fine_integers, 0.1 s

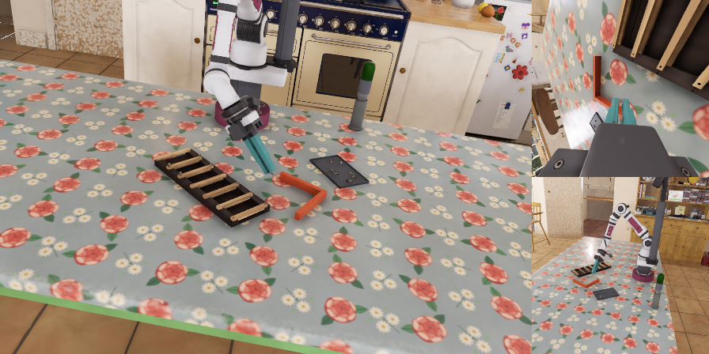R 365 128 53, 20 63 -76, -32 -69 -65, 6. Camera 1395 191 644, -86 -6 -51, -13 98 12
36503,12788,5338,-23783,4921,-931,622

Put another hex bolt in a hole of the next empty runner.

38489,8738,5464,-24745,1441,-2997,583
